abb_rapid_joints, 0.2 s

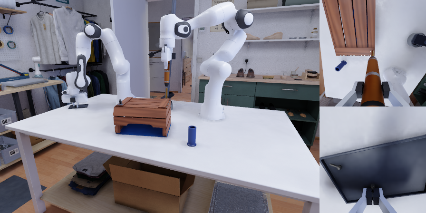R joints -67 22 2 152 -9 6 -81, 244 -720 15, 0 0 -100, -42 91 -1, 2. L joints 47 -40 -1 151 0 67 -30, 293 110 364, 1 -3 -100, -97 -23 -1, 31. Camera 1372 523 468, -88 -38 -29, -39 92 -1
T_ROB_R: MoveAbsJ [-67.1,22.2,2.3,152.0,-8.5,5.7,-81.1], vmax, fine, tool0;
T_ROB_R: g_MoveTo 2.0;
T_ROB_L: MoveAbsJ [47.4,-40.0,-0.5,151.0,0.3,67.3,-29.8], vmax, fine, tool0;
T_ROB_L: g_MoveTo 30.8;

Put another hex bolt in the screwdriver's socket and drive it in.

T_ROB_R: g_MoveTo 3.4;
T_ROB_L: MoveAbsJ [47.4,-40.0,-0.6,151.6,0.3,66.8,-29.9], vmax, fine, tool0;
T_ROB_L: g_MoveTo 0.0;
